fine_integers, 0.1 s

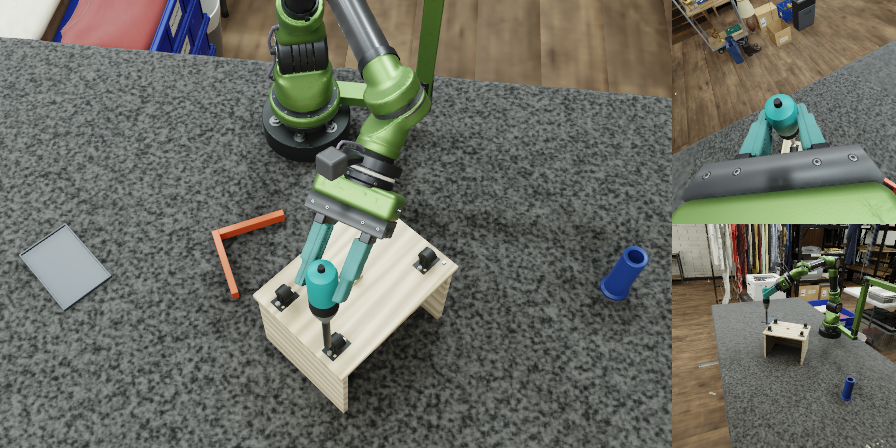R 528 120 384, 76 -27 -59, -34 -94 -1, 37. Camera 894 192 1108, -52 -8 -85, -13 99 -1
52798,11951,38365,26279,-4735,13470,3673

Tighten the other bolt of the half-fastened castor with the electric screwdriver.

52866,11923,38292,26268,-4723,13493,2734
